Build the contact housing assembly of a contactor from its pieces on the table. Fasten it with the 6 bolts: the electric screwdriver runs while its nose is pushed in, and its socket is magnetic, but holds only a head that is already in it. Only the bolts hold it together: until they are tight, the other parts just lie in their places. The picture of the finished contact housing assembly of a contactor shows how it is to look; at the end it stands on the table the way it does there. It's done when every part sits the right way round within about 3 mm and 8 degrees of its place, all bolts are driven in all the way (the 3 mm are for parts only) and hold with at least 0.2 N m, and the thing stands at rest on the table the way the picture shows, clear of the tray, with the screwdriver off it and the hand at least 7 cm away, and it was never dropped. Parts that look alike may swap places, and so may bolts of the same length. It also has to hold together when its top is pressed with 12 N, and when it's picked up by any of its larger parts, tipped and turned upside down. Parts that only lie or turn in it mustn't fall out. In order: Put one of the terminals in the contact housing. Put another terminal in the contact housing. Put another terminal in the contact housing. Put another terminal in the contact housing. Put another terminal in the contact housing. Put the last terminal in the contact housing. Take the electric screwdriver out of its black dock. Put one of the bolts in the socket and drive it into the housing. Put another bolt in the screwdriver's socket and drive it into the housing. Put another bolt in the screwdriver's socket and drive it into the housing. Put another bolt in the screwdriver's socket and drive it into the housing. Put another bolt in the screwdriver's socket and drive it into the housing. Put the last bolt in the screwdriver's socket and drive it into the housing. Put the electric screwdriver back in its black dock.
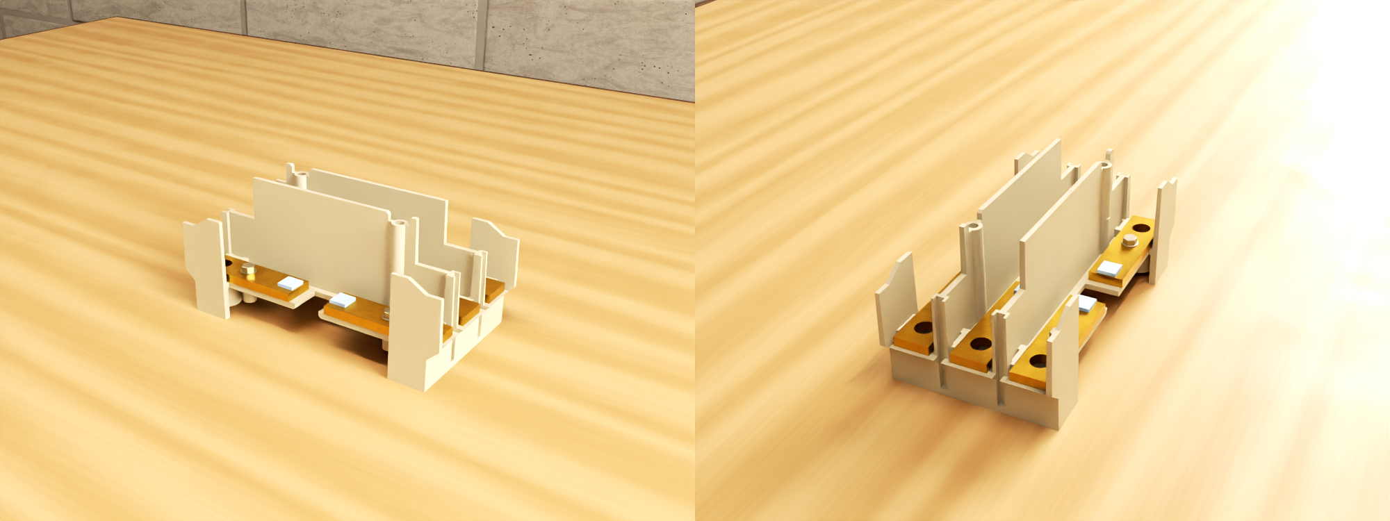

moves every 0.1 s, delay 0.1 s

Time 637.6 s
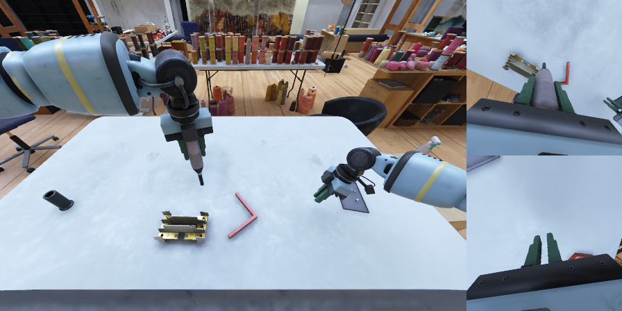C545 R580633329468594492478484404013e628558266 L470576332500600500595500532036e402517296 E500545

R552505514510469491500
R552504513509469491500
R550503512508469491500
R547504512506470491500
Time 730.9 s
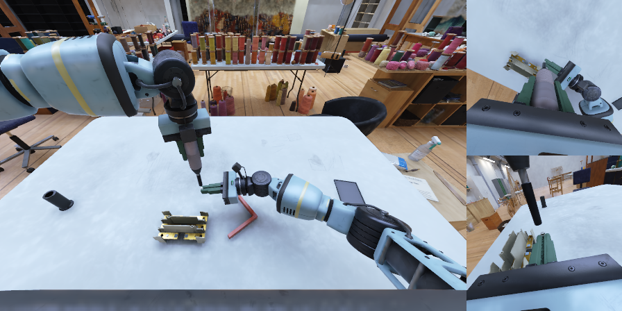C545 R468620331401517499500500600003e581593284 L469576331499600500595501532036e401518296 E500545

hold
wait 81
R500497500
R500493499
R500491499
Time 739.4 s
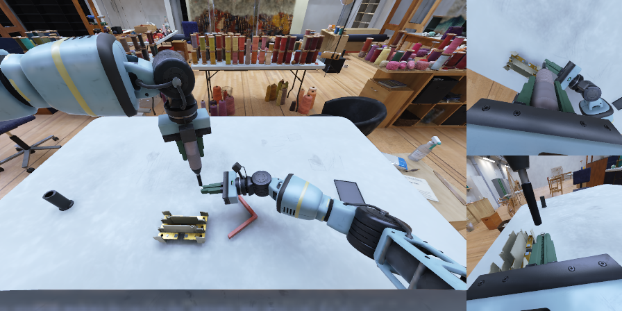C545 R468619331401517500500500600003e581593284 L469576331499600500595501532036e401518296 E500545

R499490499
R499490499
R500492499
R500495499
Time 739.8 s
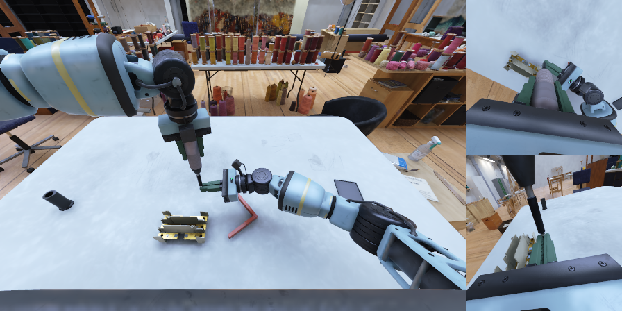C545 R468615331401517500500500600003e582591285 L469576331499600500595500532036e401518296 E500545

R500496500
L500499500500486500500
R500497500 L500500500500463500500e501492498
L500500500500448500500
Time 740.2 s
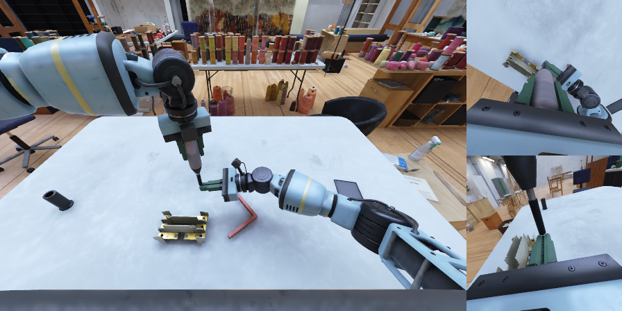C545 R468614331402517499499500600003e583590286 L469575331499600500589501546036e401517295 E500545

L500499500501445500500
L500501499501445500500e501491497
L499501500501445499500
L500500500500473499500
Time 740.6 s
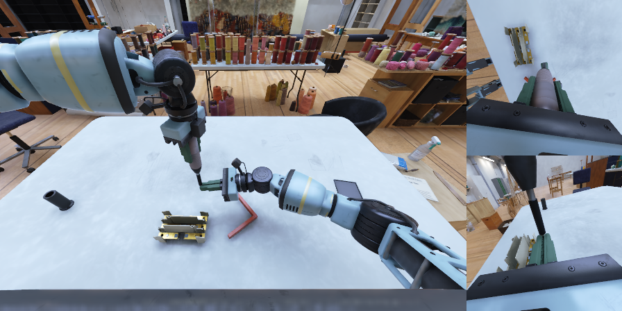C545 R468615331402518499500500600003e583590286 L469576331499600500536501593036e402514295 E500545

L501501500500517500500
R500498500 L502500500501547500500e499506502
R501498500 L501500500500555499500
L501500500500556499500
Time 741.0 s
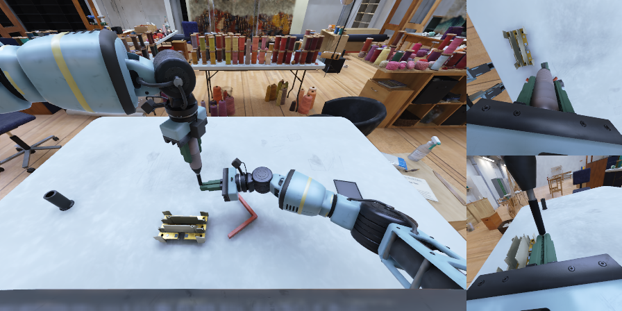C545 R468615331402517500500500600003e583590286 L469576331499600500553501585036e402514295 E500545

L501501499500556499500e498508502
L501501499500541499500
L501499499500519499500
hold
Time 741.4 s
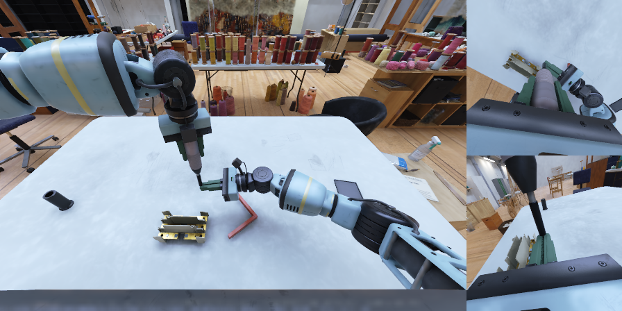C545 R468614331401517499499500600003e583590286 L469576331499600500594501533036e401517295 E500545

hold
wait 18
L500499500
hold
hold
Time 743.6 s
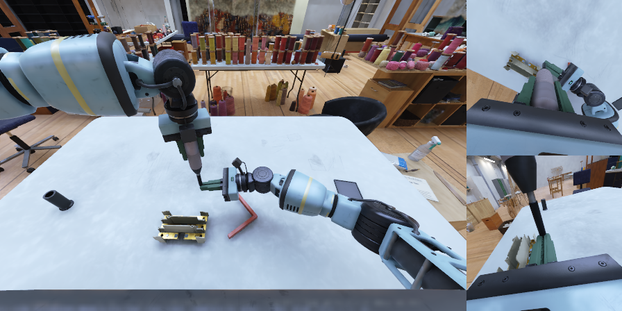C545 R468614331401517499500500600003e583590286 L469576331499600500595501532036e401517295 E500545

hold
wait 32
R500500500500500500514
hold
hold
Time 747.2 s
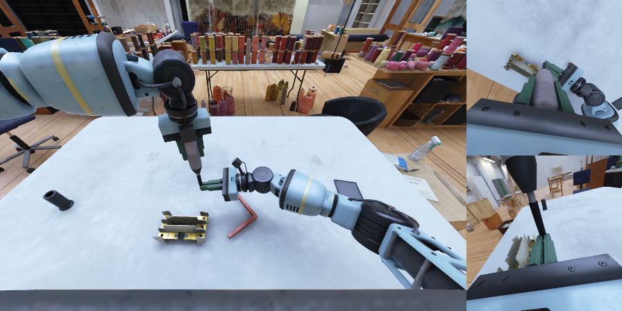C545 R468614331401517499499500600003e583590286 L469576331499600500595501532036e401517295 E500545

hold
R500500501
hold
R501500500
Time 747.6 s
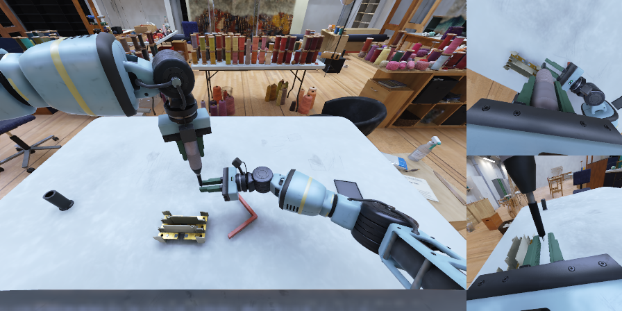C545 R468614331401517499499500600017e583590286 L469576331500600500595500532036e401517295 E500545

R505500499
R511501498 L500499497
R516503496500499499500 L500500491
R513505491500497498500 L499500482
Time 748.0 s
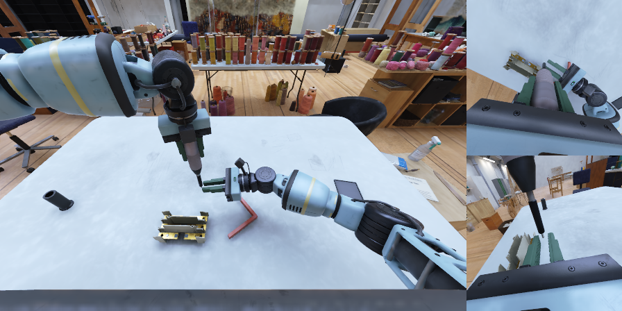C545 R471614331401517499499500600017e585590285 L469576330500600500595500532036e401517295 E500545

R501507484501494496500 L498500469
R486508476501491494500e493489511 L496502458e485495490
R473508470501488492500 L493505451
R469508469501487491500 L492509451
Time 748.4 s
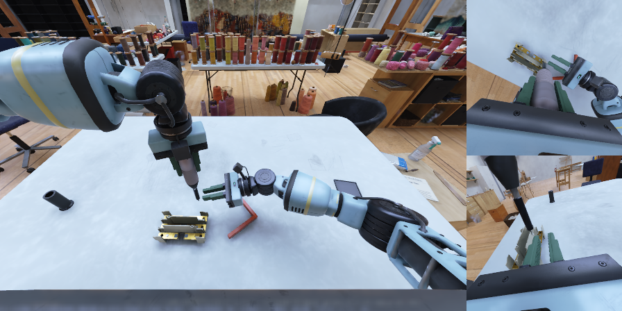C545 R470617323404524490489500599017e586587286 L468577316500600501595500532036e396516293 E500545

R472511473501489492500 L493515458
R480512482501493495500 L495521469e493505497
R490512490500496497500 L497528482
R497511496 L498530491
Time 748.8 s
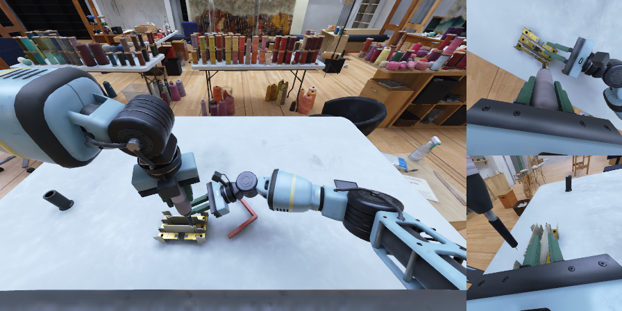C545 R459622312409533477475500597017e576584292 L465585300500600501595500532036e390517289 E500545

R499508499 L499529495
R500506500 L500524497
R501503500 L500517499
R501504499 L500512500e503504503
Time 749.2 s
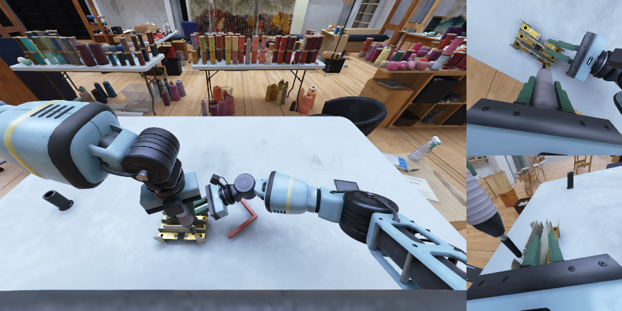C545 R458624312409534476474501597017e574585291 L465597298500600500595500532036e390524291 E500545

Re500500500 L501507500
L500502500e502501501
Re498496498
hold
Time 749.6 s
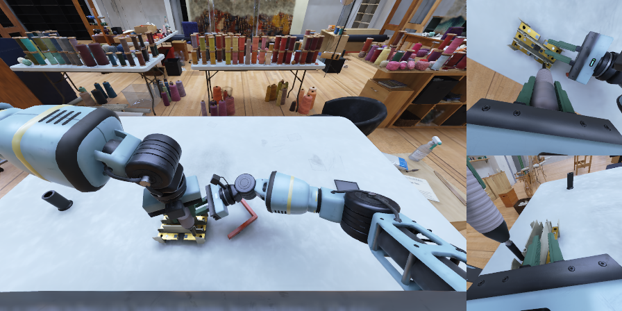C545 R458624312409533476474500597017e575585291 L465599298500600501595500532036e391524292 E500545

R501504501
L500501499
hold
hold
hold
